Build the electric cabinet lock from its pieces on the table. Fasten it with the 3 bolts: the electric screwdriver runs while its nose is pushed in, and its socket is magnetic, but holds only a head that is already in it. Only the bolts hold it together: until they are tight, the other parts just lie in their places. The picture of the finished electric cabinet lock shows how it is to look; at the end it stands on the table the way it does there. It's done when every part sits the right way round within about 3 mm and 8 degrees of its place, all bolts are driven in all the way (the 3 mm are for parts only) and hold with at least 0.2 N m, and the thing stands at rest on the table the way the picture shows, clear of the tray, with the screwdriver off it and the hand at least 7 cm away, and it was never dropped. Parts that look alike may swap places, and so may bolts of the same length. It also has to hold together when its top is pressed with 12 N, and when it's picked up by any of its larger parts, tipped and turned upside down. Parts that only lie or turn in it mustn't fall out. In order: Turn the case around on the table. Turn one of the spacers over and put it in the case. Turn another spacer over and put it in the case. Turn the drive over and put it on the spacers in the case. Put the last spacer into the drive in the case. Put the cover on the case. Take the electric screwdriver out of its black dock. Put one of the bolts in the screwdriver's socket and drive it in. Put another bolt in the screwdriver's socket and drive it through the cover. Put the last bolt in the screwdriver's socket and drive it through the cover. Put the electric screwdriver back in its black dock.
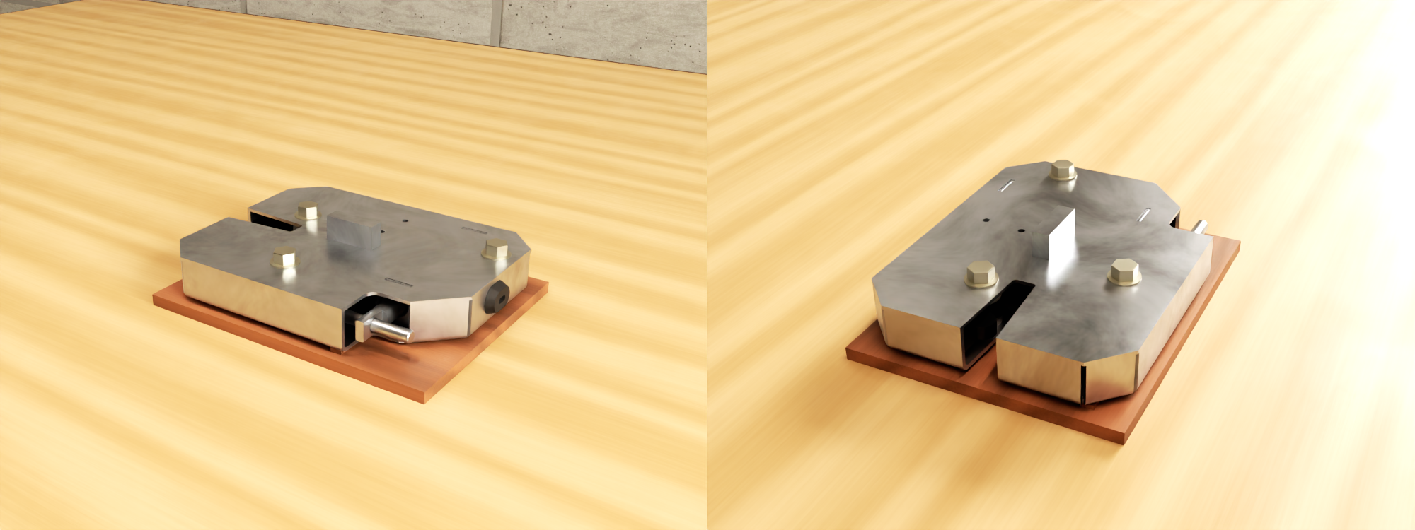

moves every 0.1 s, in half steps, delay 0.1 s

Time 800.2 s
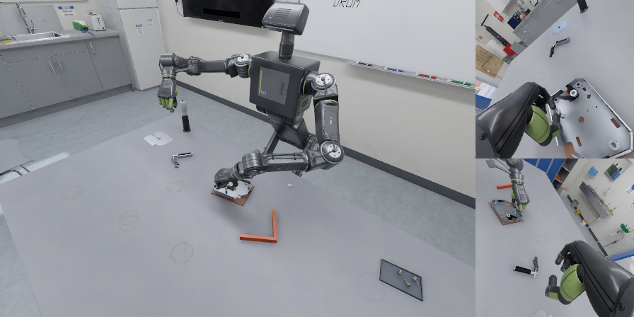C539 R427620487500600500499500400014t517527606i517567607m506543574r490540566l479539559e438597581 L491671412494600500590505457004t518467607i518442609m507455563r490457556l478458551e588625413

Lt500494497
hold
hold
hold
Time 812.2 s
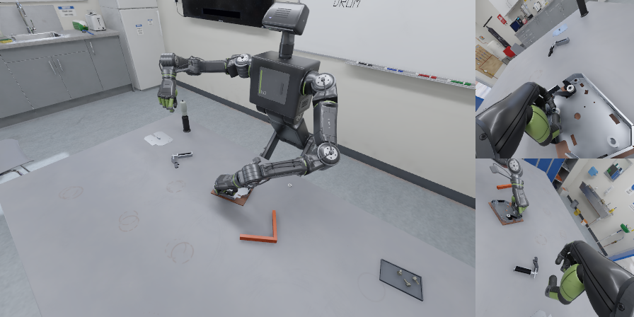C539 R427620487500600500499500400014t517527606i517567607m506543574r490540566l479539559e438597581 L491678411493599509590510457003t518467607i518442609m507455563r490457556l478458551e586628415

L502492500t500502500i500498500
L502482500t500505500i499495500
L500470498t500508500i499490499m500501503r500501502l500501501
L502462498t500504500i499493499m500501507r500501505l500501504
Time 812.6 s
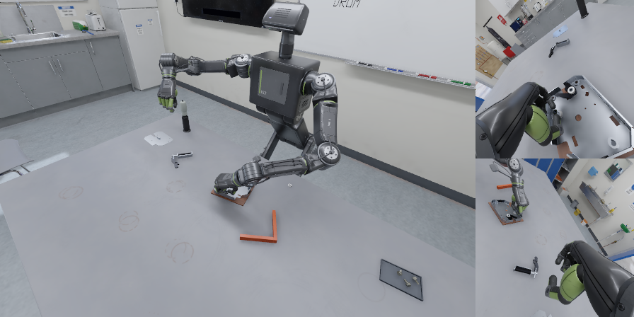C539 R427620487500600500499500400014t517527606i517567607m506543574r490540566l479539559e438597581 L491675411493599509590510457008t518470607i518439609m507455563r490457556l478458551e586628415

L502450498m500502507r500501506l500502506
L502434500m500501507r500501506e502470482
L502432500m500500505r500501505l500501504
L504444500r500501504l500500503
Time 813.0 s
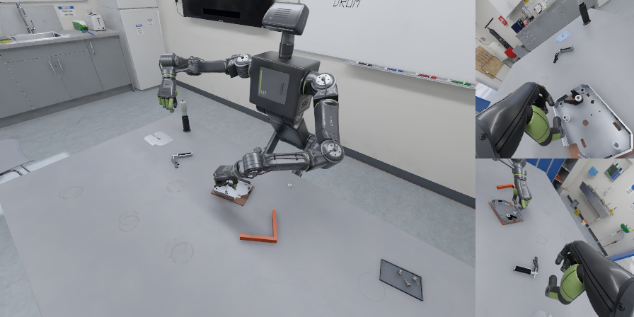C539 R427620487500600500499500400014t517527606i517567607m506543574r490540566l479539559e438597581 L491663411493599509590510457013t518473607i517433608m507457571r490459563l478461557e587623412

L504464500
L502484500t499500500m500500501
hold
hold
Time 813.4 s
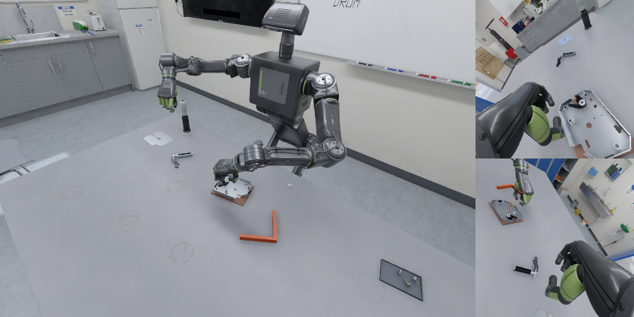C539 R427620487500600500499500400014t517527606i517567607m506543574r490540566l479539559e438597581 L491657411493599509590510457013t517473607i517433608m507457574r490460566l478461559e587620410

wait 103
L502488502
L502470502
L508454497498496500500
L521444492498488498500
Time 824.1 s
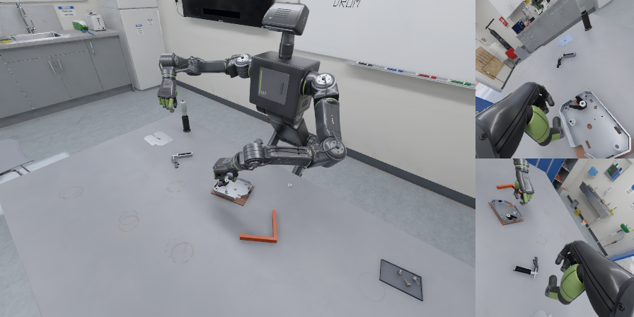C539 R427620487500600500499500400014t517527606i517567607m506543574r490540566l479539559e438597581 L491655411493599509590510457013t517473607i517433608m507457574r490460566l478461559e587619410

L542442482498480498500
L565444473498474498500
L578448468498470496500
L578452470498470496500
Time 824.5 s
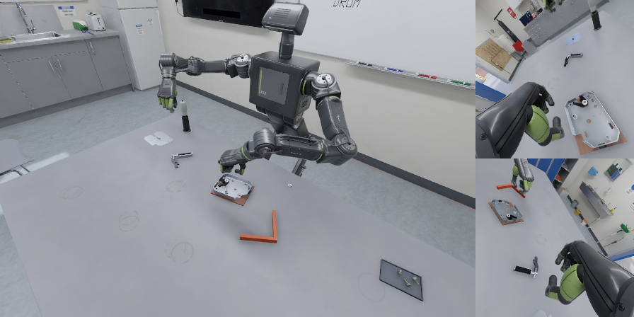C539 R427620487500600500499500400014t517527606i517567607m506543574r490540566l479539559e438597581 L499643408494600506595508469013t517473607i517433608m507457574r490460566l478461559e596614407

L576456468498470496500
L576458466498470496500e572464501
Re500494500 L578460466498472496500
L578456466498472496500
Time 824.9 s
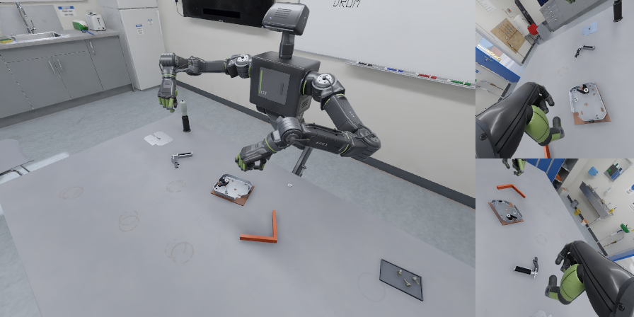C539 R427620487500600500499500400014t517527606i517567607m506543574r490540566l479539559e438597581 L516633400496600503600504492013t517473607i517433608m507457574r490460566l478461559e613607407

L578456464496472496500
L580460464497472494500
L572462469498474496500
L553470477498480498500
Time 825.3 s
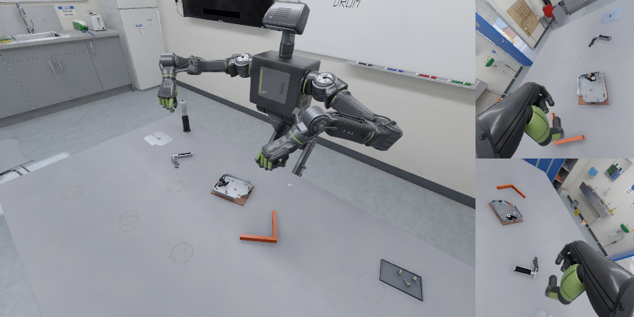C539 R427620487500600500499500400014t517527606i517567607m506543574r490540566l479539559e438596581 L534624393499600501599501514013t517473607i517433608m507457574r490460566l478461559e628598411

L534482485500488498500
L515490493
hold
L500498502
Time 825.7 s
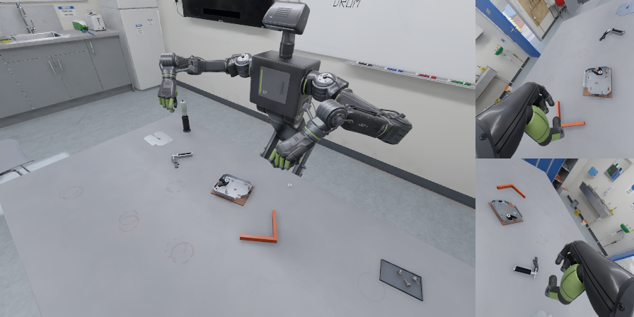C539 R427620487500600500499500400014t517527606i517567607m506543574r490540566l479539559e438596581 L542620389500600501597500524013t517473607i517433608m507457574r490460566l478461559e634595414

hold
hold
hold
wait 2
B500497500
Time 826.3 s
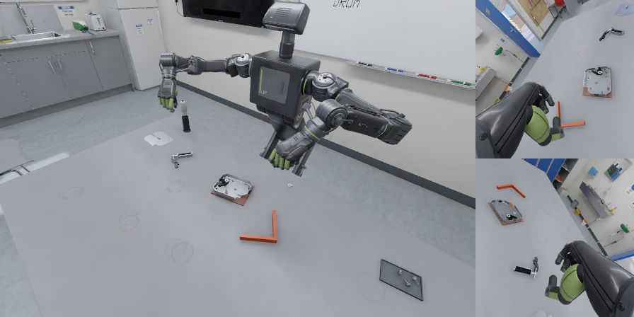C539 R427620487500600500499500400014t517527606i517567607m506543574r490540566l479539559e438596581 L542620389500600501597500524013t517473607i517433608m507457574r490460566l478461559e634595413

B501489500
B503478500
B504468500
B505458500
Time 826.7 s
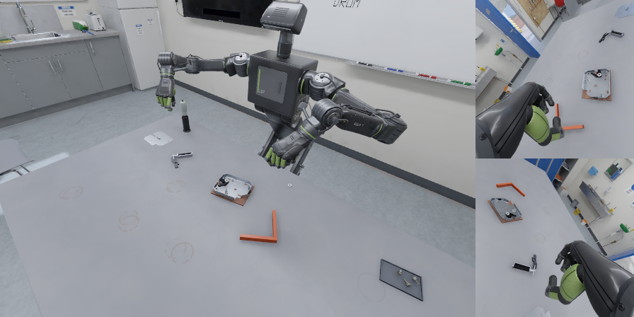C539 R423619490500600500499500400014t517527606i517567607m506543574r490540566l479539559e435596584 L537620392499600501597500524013t517473607i517433608m507457574r490460566l478461559e630595416

B505450500
B506445500
B507441500
B507439500
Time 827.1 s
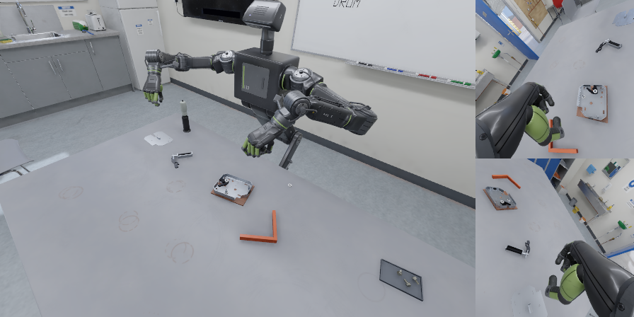C539 R403620504500600500499500400014t517527606i517567607m506543574r490540566l479539559e417596596 L518620406500600501597500524013t517473607i517433608m507457574r490460566l478461559e613595428

B507439500
B507440500
B506445500
B505452500
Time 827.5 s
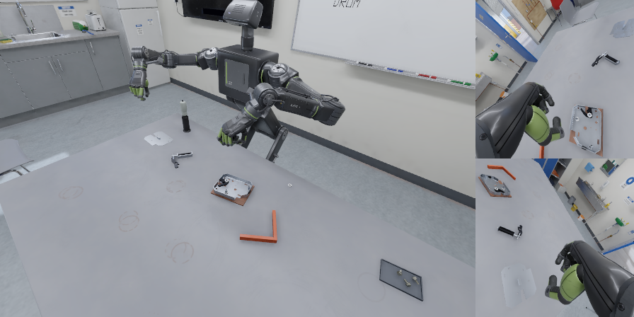C539 R381620519500600500499500400014t517527606i517567607m506543574r490540566l479539559e395596611 L495620421500600501597500524013t517473607i517433608m507457574r490460566l478461559e591595443

B504459500
B503468500
B503478500
B502489500
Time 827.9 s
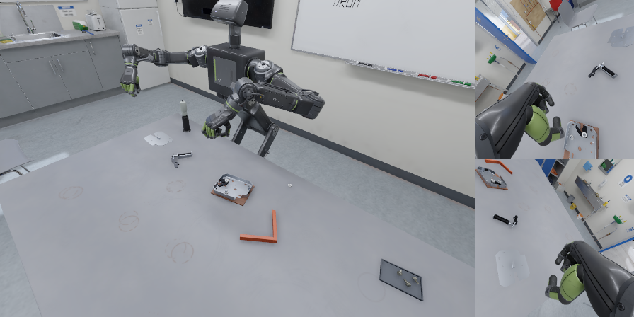C539 R367620529501600499499499400014t517527606i517567607m506543574r490540566l479539559e380596622 L482620431500600501597500524013t517473607i517433608m507457574r490460566l478461559e576595454

hold
hold
hold
hold
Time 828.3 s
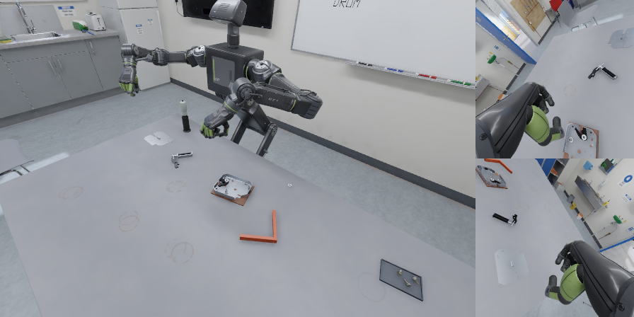C539 R367620529500600500499500400014t517527606i517567607m506543574r490540566l479539559e377596623 L481620431500600501597500524013t517473607i517433608m507457574r490460566l478461559e573595456

hold
hold
hold
hold
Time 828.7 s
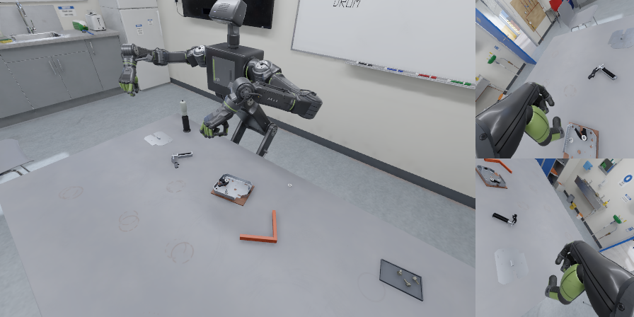C539 R366620529500600500499500400014t517527606i517567607m506543574r490540566l479539559e377596623 L481620431500600501597500524013t517473607i517433608m507457574r490460566l478461559e573595456

hold
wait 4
Rt500499501i500500501
Rt501497505i500505507m499500505
Rt501486515i501517516m499503523
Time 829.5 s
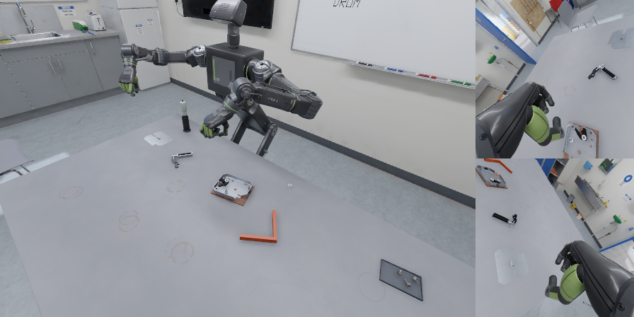C539 R366620529500600500499500400014t517527606i517567608m506543574r490540566l479539559e377596623 L481620431500600501597500524013t517473607i517433608m507457574r490460566l478461559e573595456

Rt502475517i504530516m499525543
Rt499469512i505530509m500557544
Rt499474503i505517501m501559526
Rt497486499i503508499m502536507
